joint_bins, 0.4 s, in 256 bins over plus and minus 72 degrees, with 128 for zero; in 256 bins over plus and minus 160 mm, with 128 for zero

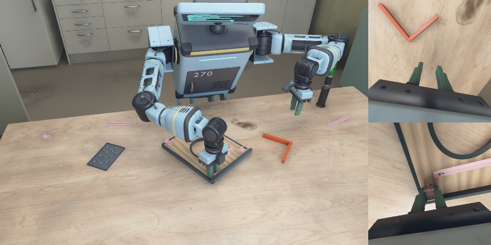R joints 104 21 -74 75 -109 94 -163, 601 -124 33, 1 1 -100, -55 84 0, 21. L joints 130 70 -95 130 -86 90 150, 397 303 130, 0 0 -100, -100 0 0, 33. Torso joints 345. Base. Camera 1366 -363 876, -79 13 -60, 18 98 -1

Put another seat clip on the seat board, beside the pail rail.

128 128 128 128 128 128 128 81 128 128 128 128 128 128 128 77 128 128 128 128
